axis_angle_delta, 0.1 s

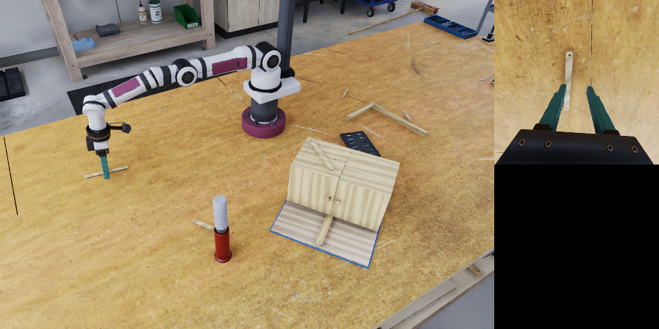R -12 -606 28, -1 -10 -99, 99 -16 0, 40. Camera 1007 -669 880, -64 38 -67, 50 86 1

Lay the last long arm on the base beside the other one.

position: -0.2 0.3 0.7
